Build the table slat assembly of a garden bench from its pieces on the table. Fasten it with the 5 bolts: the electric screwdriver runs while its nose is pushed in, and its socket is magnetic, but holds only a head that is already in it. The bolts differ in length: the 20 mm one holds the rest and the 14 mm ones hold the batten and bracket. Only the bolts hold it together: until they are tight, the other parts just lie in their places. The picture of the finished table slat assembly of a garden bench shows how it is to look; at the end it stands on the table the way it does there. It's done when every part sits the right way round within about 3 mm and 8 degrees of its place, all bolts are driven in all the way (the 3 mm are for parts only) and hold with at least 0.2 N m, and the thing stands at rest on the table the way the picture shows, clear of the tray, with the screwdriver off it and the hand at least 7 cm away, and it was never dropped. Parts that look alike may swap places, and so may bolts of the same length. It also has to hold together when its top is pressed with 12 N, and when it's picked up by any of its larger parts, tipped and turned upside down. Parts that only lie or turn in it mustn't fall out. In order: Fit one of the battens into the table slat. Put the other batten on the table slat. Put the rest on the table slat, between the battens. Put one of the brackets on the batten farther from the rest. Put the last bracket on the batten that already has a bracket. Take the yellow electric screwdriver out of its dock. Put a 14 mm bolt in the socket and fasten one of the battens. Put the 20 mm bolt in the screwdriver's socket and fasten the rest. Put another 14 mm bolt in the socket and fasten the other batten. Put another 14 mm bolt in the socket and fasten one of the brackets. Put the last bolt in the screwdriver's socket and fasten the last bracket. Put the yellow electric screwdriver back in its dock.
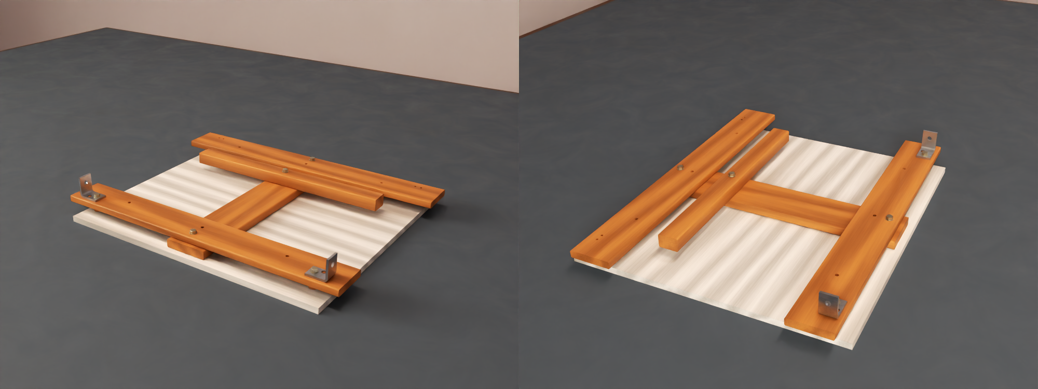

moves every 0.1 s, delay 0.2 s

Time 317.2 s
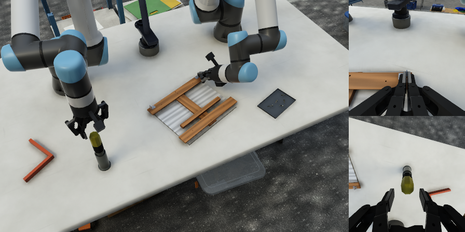C551 R430718405500600500422500437054 L526762515445559559574502567001

R499514500500497500500
R500515500
R500514500
R500512500
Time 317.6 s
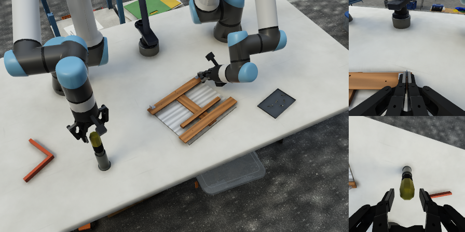C551 R429724405500600500424500434054 L526762515445559559574502567001

R500510500
R500508500
R500507500
R500505500
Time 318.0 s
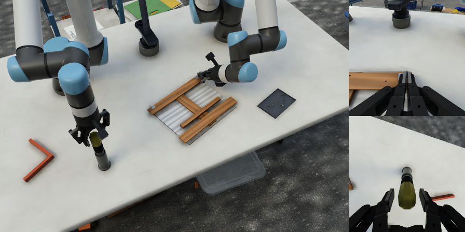C551 R429729405500600500424500434054 L526762515445559559574502567001

R500503500
R500502500
R500501500500500500460
R500500500500500500460
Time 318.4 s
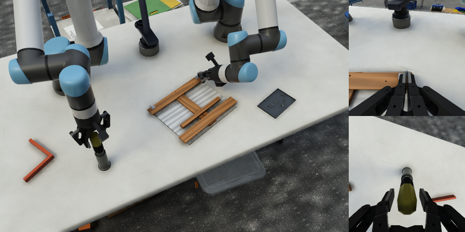C551 R429730405500600500424500434054 L526762515445559559574502567001

R500500500500500500460
R500501500500500500490
R500501500500500500490
R500501500500500500490
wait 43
L500500500501500500514
L500500500501500500504
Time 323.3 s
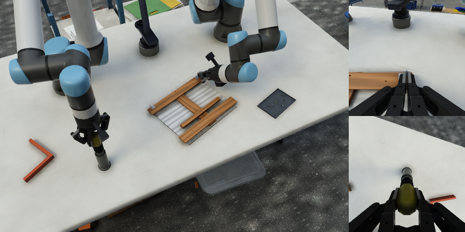C551 R429730405500600500424500434032 L526762515445559559574502567001

hold
hold
L500499500
L501497499
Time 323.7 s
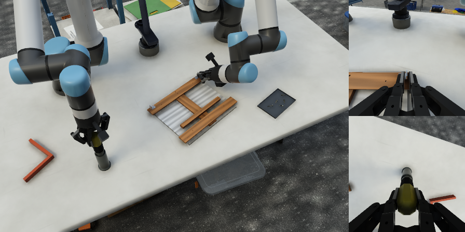C551 R429730405500600500424500434032 L526762515445559559574501567010

L503494498
L504489496
L509484492498502500500
L521479487495506499500
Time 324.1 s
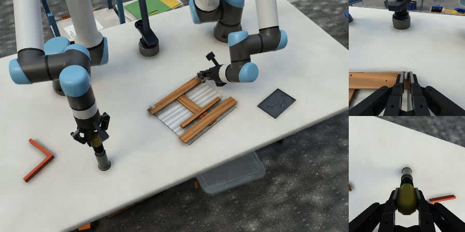C551 R429730405500600500424500434032 L526760514445559559574501567010

L532478484492510499500
L539482481488515499500
L543486480485519498500
L545490480484520498500
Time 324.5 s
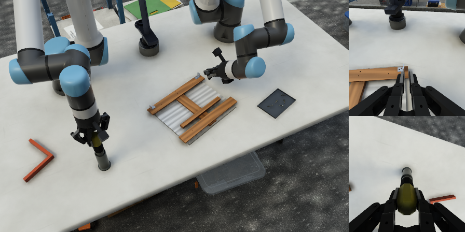C551 R429730405500600500424500434032 L537751508452565559581507559010

L546493480484520498500
L546496480483521497500
L546498481482522497500
L545500482482522497500
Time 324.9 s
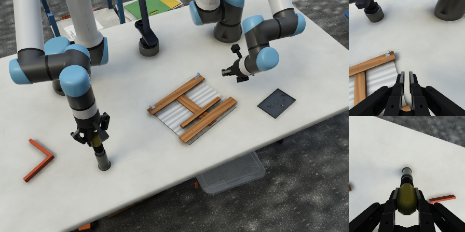C551 R429730405500600500424500434032 L556747499469580552594516531010

L545501482483521497500
L545502482483521497500
L546503482482521497500
L546506482481521497500
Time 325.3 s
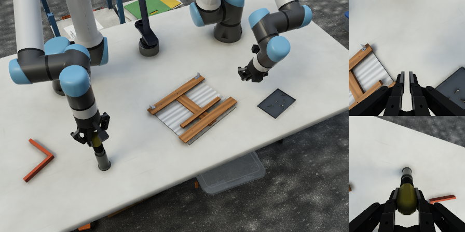C551 R429730405500600500424500434032 L576747491486592537598517496010

L545510482482521497500
L543515482482520497500
L537518485484517497500
L525520491489512498500
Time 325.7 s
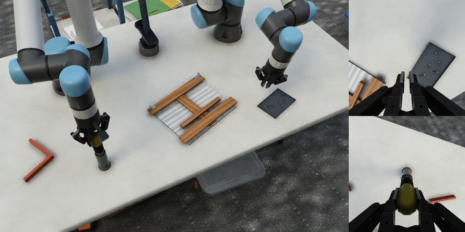C551 R429730405500600500424500434032 L595750483496599514592509462010

L514519495493508498500
L506515498
L502511500
L500507500
